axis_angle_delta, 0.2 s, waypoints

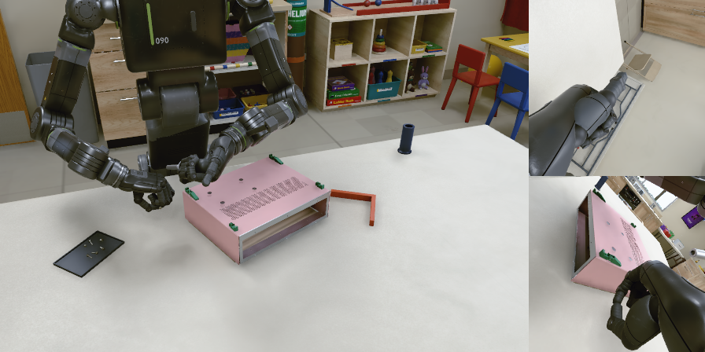R 373 -123 91, 12 24 -96, 4 97 25, 0, tips 18 39 106, 20 51 108, 6 43 69, -10 41 62, -21 40 56. L 558 -94 331, 17 -90 40, -60 23 77, 0, tips 66 -94 80, 21 -44 79, 5 -37 74, -11 -35 72, -29 -49 78. Base. Camera 1390 -193 792, -81 27 -52, 32 95 0

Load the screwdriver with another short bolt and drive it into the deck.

right position: -0.3 -1.3 4.5; rotation: 0.45 -0.14 0.88 7.4; gripper: 0.0; thumb: 0.1 0.4 -0.2; index: 0.0 -0.4 -0.2; middle: 0.0 0.0 -0.3; ring: 0.0 0.0 -0.3; little: 0.0 0.0 -0.2
left position: 0.0 0.0 0.0; rotation: 0.58 0.82 -0.02 0.4; thumb: -0.2 -0.1 0.0; index: 0.0 0.0 -0.3; middle: 0.0 -0.1 -0.4; ring: 0.0 -0.1 -0.3; little: 0.0 0.0 -0.1
base: 0.0 0.0 0.0
